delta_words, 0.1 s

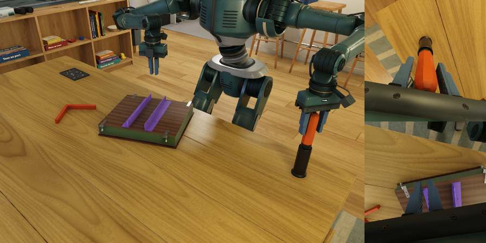R -120 508 1236, 0 100 0, 96 0 -27, 11. L 379 489 755, 0 100 0, -97 0 -22, 44. Base. Camera 661, 0 52 85, 100 0 0

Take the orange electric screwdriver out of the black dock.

R right 0 tipaway 0 L down 7 away 1 tipaway 0 B500500500
